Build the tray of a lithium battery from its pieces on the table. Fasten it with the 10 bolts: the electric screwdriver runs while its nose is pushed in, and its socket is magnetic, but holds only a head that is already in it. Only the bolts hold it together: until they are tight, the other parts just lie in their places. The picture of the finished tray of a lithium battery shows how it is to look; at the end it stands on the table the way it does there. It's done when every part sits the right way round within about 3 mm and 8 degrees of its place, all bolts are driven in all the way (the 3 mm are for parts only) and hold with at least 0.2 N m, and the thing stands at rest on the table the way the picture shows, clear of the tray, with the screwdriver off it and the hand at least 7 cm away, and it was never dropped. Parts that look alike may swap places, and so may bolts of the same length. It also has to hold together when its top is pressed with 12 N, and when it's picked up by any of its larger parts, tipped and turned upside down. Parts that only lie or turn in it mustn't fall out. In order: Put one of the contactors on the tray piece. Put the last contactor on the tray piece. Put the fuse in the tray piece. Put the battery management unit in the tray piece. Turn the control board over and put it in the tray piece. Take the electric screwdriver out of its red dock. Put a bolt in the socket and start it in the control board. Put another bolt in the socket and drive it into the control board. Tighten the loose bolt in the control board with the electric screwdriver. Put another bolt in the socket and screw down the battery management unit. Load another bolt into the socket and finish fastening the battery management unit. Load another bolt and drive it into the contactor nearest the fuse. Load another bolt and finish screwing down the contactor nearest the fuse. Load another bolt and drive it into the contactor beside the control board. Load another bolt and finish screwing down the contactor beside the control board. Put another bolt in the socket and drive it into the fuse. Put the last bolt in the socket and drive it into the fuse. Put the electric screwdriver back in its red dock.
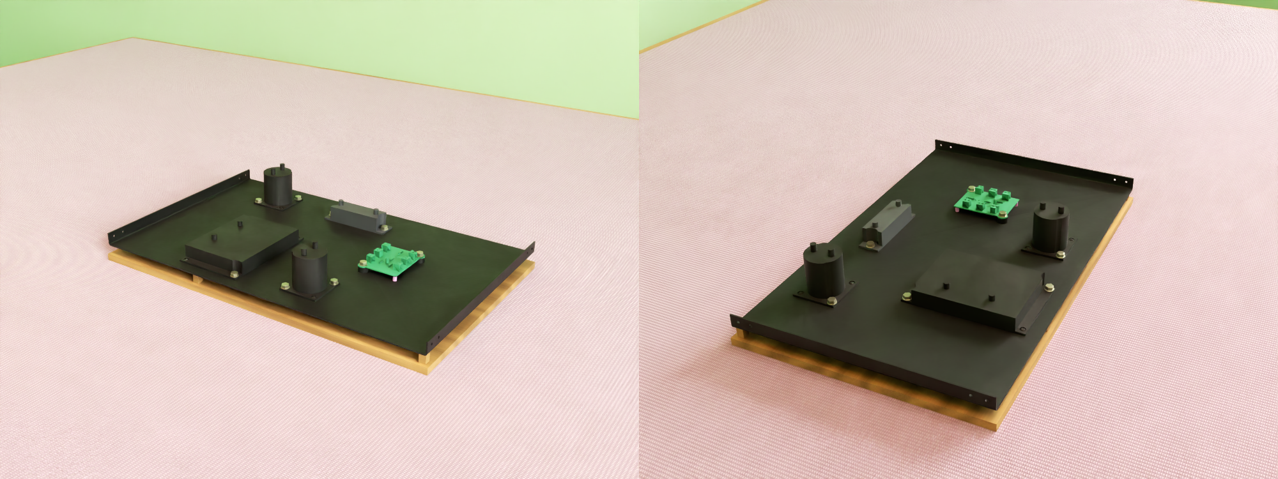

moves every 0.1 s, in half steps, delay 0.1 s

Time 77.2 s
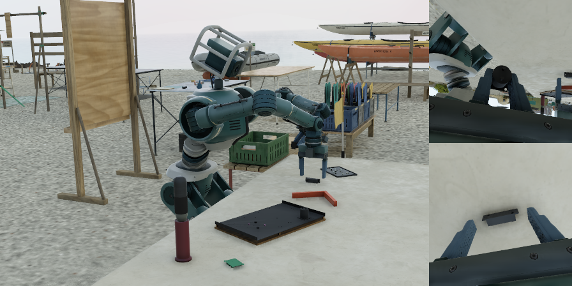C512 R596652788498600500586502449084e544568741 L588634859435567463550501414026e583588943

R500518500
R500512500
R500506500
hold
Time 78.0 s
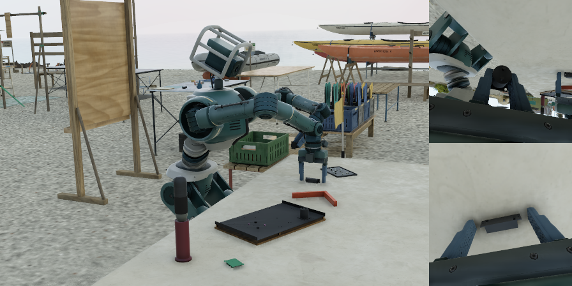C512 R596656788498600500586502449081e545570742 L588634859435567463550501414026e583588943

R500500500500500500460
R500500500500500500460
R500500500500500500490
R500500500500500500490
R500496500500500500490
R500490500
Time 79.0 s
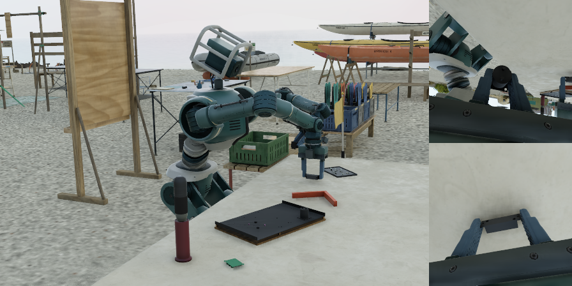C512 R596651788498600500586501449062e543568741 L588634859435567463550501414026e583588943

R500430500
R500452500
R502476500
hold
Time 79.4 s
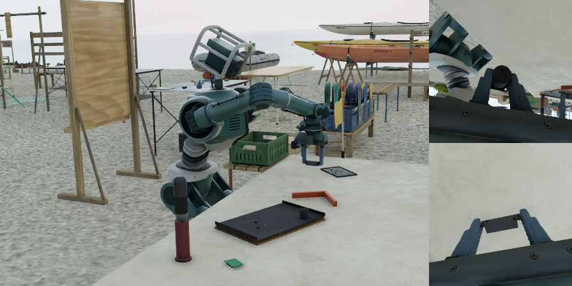C512 R596637788498600500586502449062e540561741 L588634859435567463550501414026e583588943

R500498500
hold
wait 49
B500499500
B500497500
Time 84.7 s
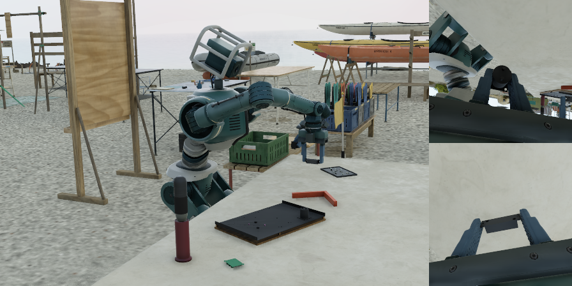C512 R596636788498600500586502449062e540560741 L588634859435567463550501414026e583588943

B499494500
B498490500
B498487500
B498485500
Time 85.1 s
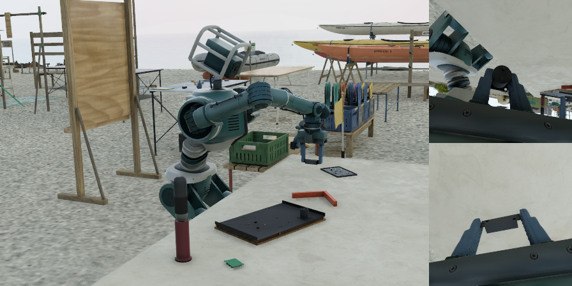C512 R594636785498600500586502449062e539560739 L586634857435567463550501414026e582588942

B497482500
B497479500
B496476500
B496474500
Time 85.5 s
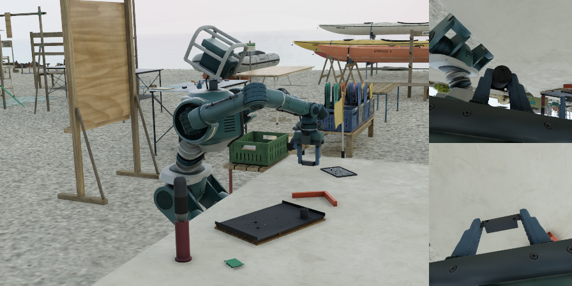C512 R590636779498600500586502449062e535560733 L581634850435567463550501414026e578588935

B496472500
B496470500
B495468500
B495466500
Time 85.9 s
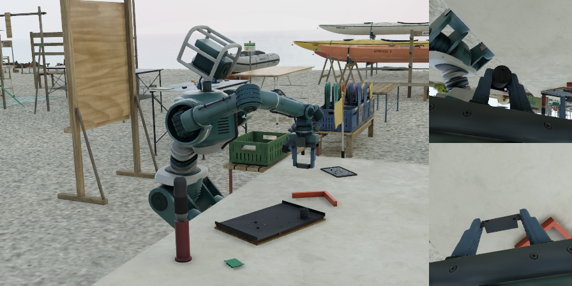C512 R583636769498600500586502449062e528560723 L575634840435567463550501414026e571588926

B495464500
B494462500
B494461500
B494460500
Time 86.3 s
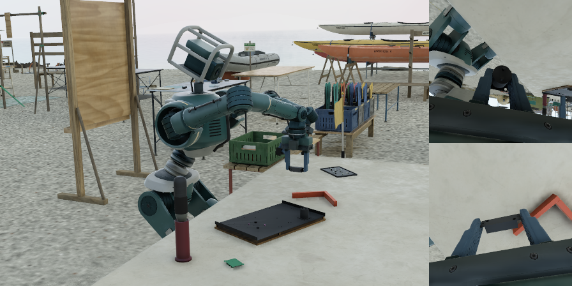C512 R574636756498600500586502449062e520560711 L566634828435567463550501414026e563588913

B494460500
B494459500
B494459500
B494459500
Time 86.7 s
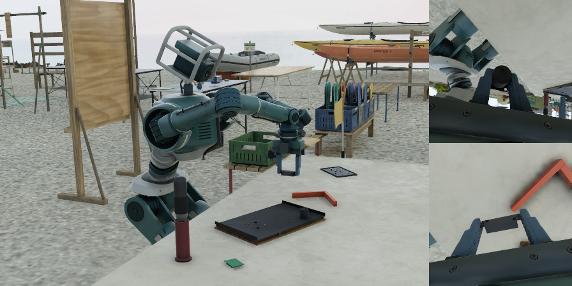C512 R564636742498600500586502449062e510560697 L556634814435567463550501414026e553588899

B494459500
B494459500
B494460500
B494461500
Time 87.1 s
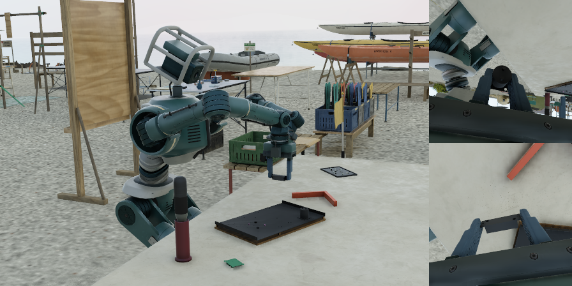C512 R555636727498600500586502449062e500560682 L546634799435567463550501414026e543588885

B494462500
B494463500
B495464500
B495466500
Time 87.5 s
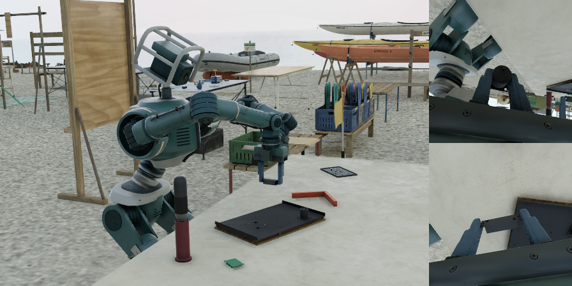C512 R545636714498600500586502449062e491560669 L537634786435567463550501414026e534588872

B495468500
B495470500
B496472500
B496474500
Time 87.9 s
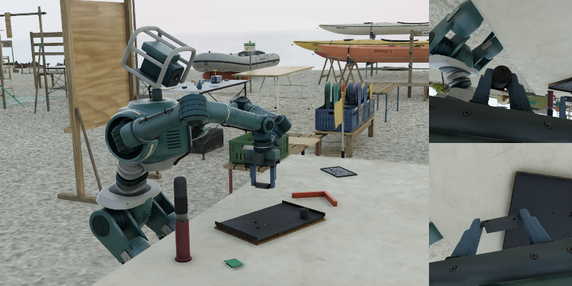C512 R538636703498600500586502449062e483560658 L529634775435567463550501414026e526588860

B497477500
B497480500
B498483500
B498485500
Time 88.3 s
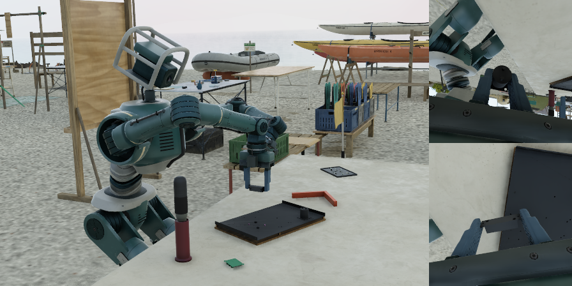C512 R532636695498600500586502449062e476560648 L524634766435567463550501414026e519588851

B498488500
B498491500
B499494500
hold
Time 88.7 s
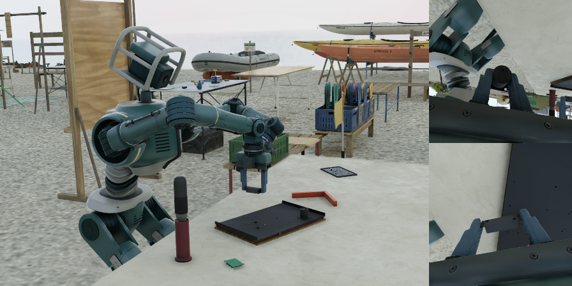C512 R530636691498600500586502449062e474560645 L521634763435567463550501414026e517588848

hold
hold
hold
hold
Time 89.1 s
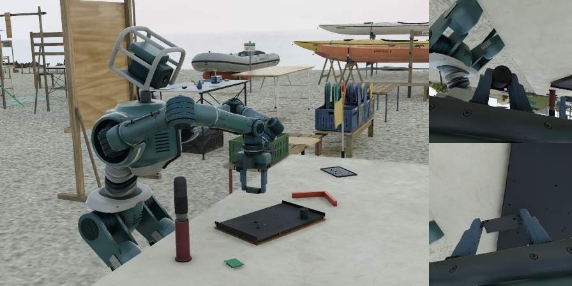C512 R530636691498600500586502449062e474560644 L521634763435567463550501414026e517588847

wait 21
R496496498 L501500494498502496500
R491492493 L500500484493502491500
R482484484 L499502468488506483500
R472476477 L501504452483508474500
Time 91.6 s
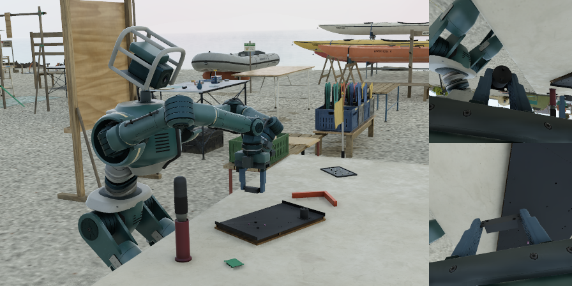C512 R528635690498600500586502449062e473560644 L521634761438568462549496413026e517588847

R459466467 L503504432478512461500
R450458460 L505506416473516451500
R441450453 L503506402470522442500
R435446449 L502506392469524436500
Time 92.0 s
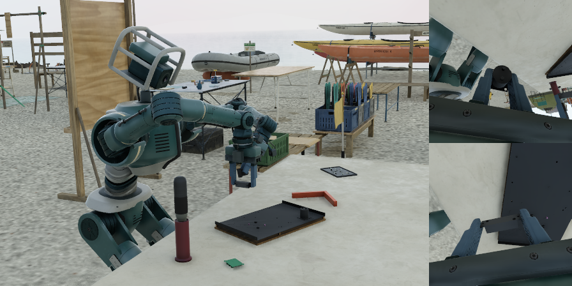C512 R519627683498600500586501449062e465556636 L522636746455578456534469411026e521588843

R431444446 L502504388471526432500e547486437
R432444444 L504502386475526431500
R434442444e414484462 L506504388482526430500
R434444443 L504504388488528428500
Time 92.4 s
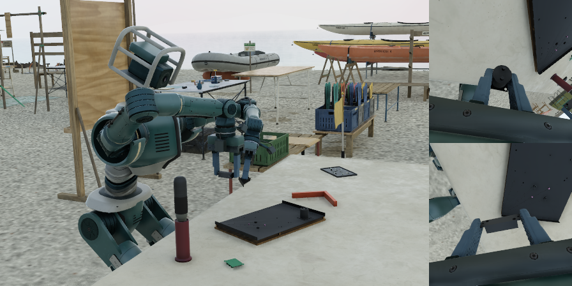C512 R505615672499600500586501449062e448552626 L523637722485583447496445416026e531585830

R432442444 L506504386492528427500
R430442442 L506502386496526427500
R432442444 L508502388502524428500e524478352
R432442444 L508502390506524426500
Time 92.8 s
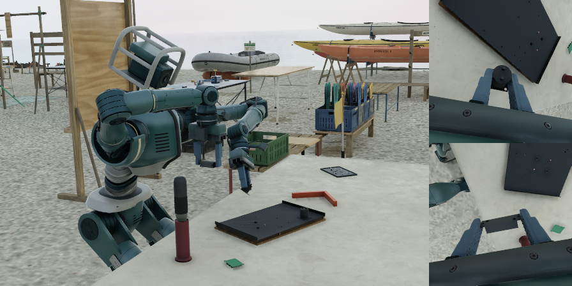C512 R491603660499600500586501449062e430552619 L524637699516581443453455424026e541582804

R435446449 L507502400507522432500
R443452454e436514493 L505506414508518441500e483484375
R452460463 L505512432509514453500
R461466470 L504518448508510463500
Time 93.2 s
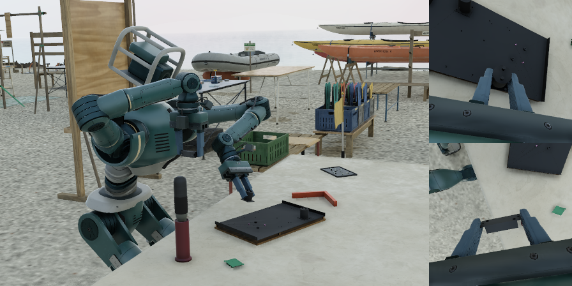C512 R478593650499600501586501449062e414555616 L525638679542571443428487431026e541578775

R474476479 L504526466507506477500
R483486486 L502530482504502486500
R493492493 L501528494
L500524498
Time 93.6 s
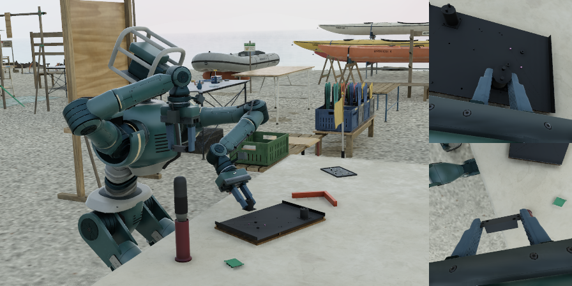C512 R473588646498600500586502449062e408557616 L526643672550566444425501434026e538580763

L500518500
L500512500
hold
hold
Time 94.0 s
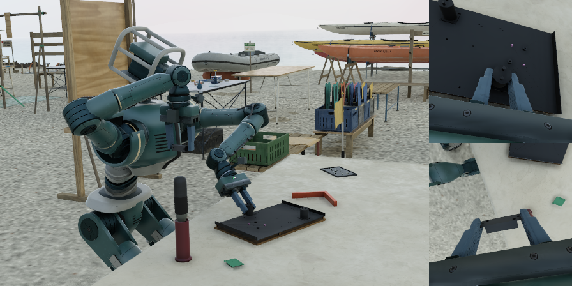C512 R473588646498600500586502449062e408557616 L525647672550566444425501434026e538582762

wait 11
L502504502
L502508504502500500500
L502510504
L502508502e500498498
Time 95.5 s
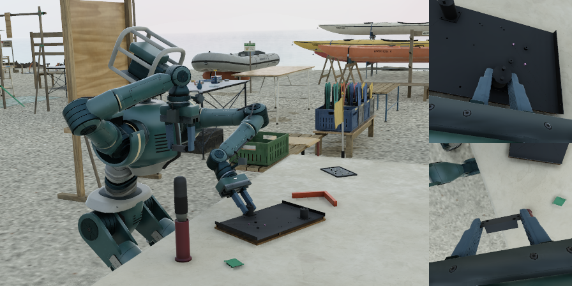C512 R473588646498600500586502449062e408557616 L526647673550566444425501434026e538583762

L502506500
L500506500
L500508500
L500504500
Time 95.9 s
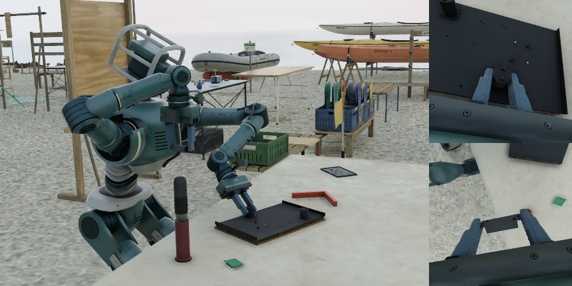C512 R473588646498600500586502449062e408556615 L526649673550566445425502434026e538583762

L500504500
L500504500
L500504500
L500500500
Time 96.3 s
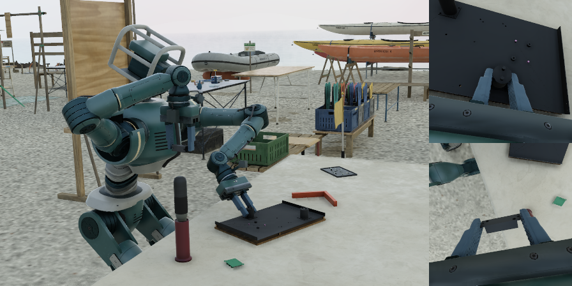C512 R473588646498600500586502449062e408556615 L526650673550566445425501434026e538584762

hold
hold
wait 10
L500500500500500500514
L500500500500502500513
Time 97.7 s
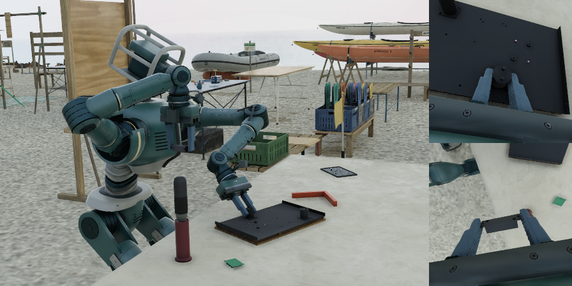C512 R473588646498600500586502449062e408556615 L526650673550566445425501434026e538584762

hold
L500500500500500500500
hold
L498496502
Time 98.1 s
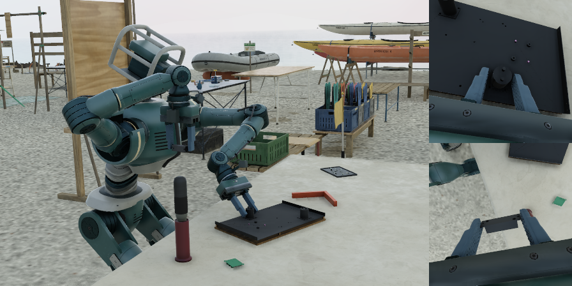C512 R473588646498600500586502449062e408556615 L526650673550566444425502434039e538584762

L495490506
L491478511
L488470515
L488458515
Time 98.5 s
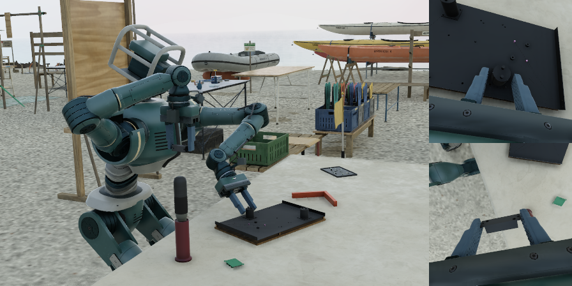C512 R473588646498600500586502449062e408556615 L525647675550566444425501434039e538583763

L493452511
L495456506e499466508
L496466502
L498480500
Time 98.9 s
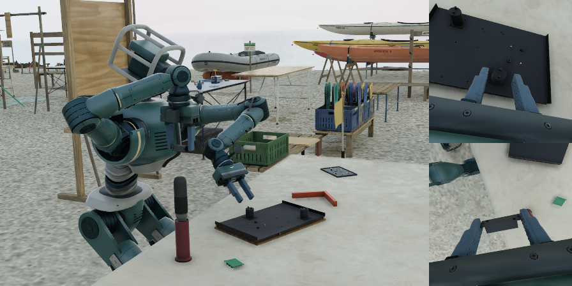C512 R473588646498600500586502449062e408556615 L523638677550566444425501434039e538577765

hold
hold
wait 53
L500492500
L500486500
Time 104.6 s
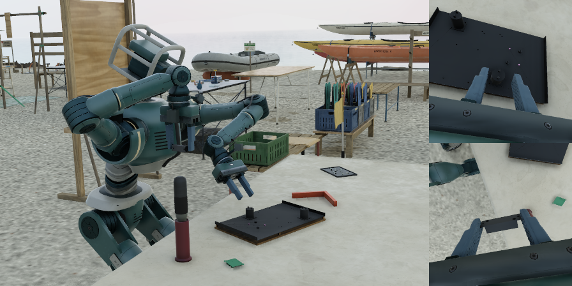C512 R473588646498600500586502449062e408556615 L523636677550566444425501434039e538575765

L500486500
hold
hold
hold
